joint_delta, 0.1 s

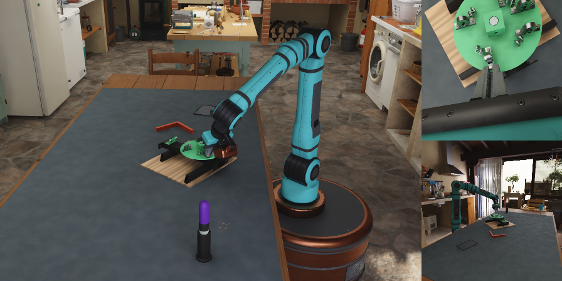R joints -51 -2 115 -30 77 -67, 476 337 111, 31 -40 -86, -80 -60 0, 6. Base. Camera 379 1782 846, 6 -90 -43, -100 -7 1

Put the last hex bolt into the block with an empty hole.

R499501503494497500494
